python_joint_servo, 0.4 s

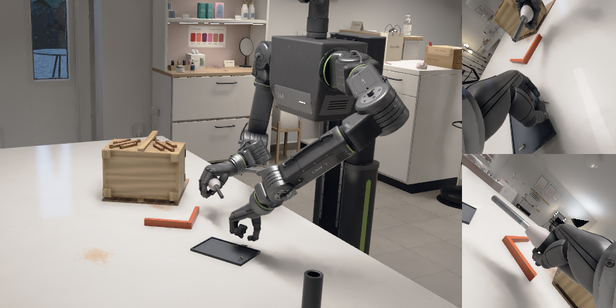R joints 5 9 -60 110 -50 -71 68, 425 38 66, 51 4 -86, 86 -4 50, 0, tips 13 38 102, 17 46 104, 5 28 98, -11 39 103, -24 40 91. L joints 79 66 -121 100 119 -22 -62, 427 269 18, 0 0 -100, -41 91 0, 5, tips 14 -26 91, 15 -53 92, 5 -36 62, -8 -33 56, -18 -33 50. Torso joints 729. Base. Camera 1152 1484 622, -47 -84 -26, -88 48 4
right.servo_j([0.085, 0.151, -1.041, 1.916, -0.880, -1.237, 1.185])
right.gripper.move(0.000)
right.move_thumb(0.013, 0.038, 0.102)
right.move_index(0.017, 0.046, 0.104)
right.move_middle(0.005, 0.028, 0.098)
right.move_ring(-0.011, 0.039, 0.103)
right.move_little(-0.024, 0.040, 0.091)
left.servo_j([1.377, 1.160, -2.113, 1.748, 2.071, -0.384, -1.076])
left.gripper.move(0.005)
left.move_thumb(0.014, -0.026, 0.091)
left.move_index(0.015, -0.053, 0.092)
left.move_middle(0.005, -0.036, 0.062)
left.move_ring(-0.008, -0.033, 0.056)
left.move_little(-0.018, -0.033, 0.050)
torso.move(0.729)
base.move(0.000, 0.000, 0.000)

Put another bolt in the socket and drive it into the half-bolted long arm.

right.servo_j([0.085, 0.151, -1.040, 1.919, -0.877, -1.239, 1.182])
right.move_thumb(0.012, 0.050, 0.097)
right.move_index(0.017, 0.037, 0.100)
right.move_middle(0.005, 0.027, 0.097)
right.move_little(-0.023, 0.039, 0.091)
left.servo_j([1.356, 1.150, -2.103, 1.733, 2.082, -0.378, -1.092])
left.gripper.move(0.006)
left.move_thumb(0.014, -0.027, 0.091)
left.move_index(0.014, -0.053, 0.092)
